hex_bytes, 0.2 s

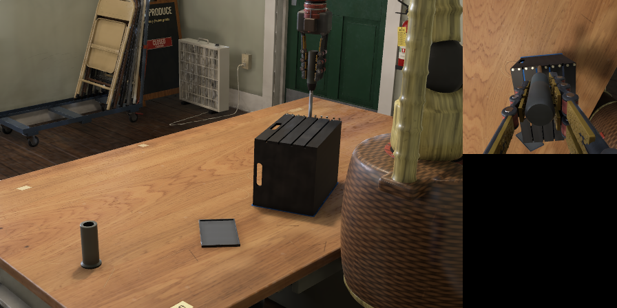R 243 439 1923, 1 100 0, 90 -1 -43, 30. Base. Camera 778, 0 34 94, 100 -1 0

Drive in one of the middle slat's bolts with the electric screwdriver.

800800800800800800E27800800800
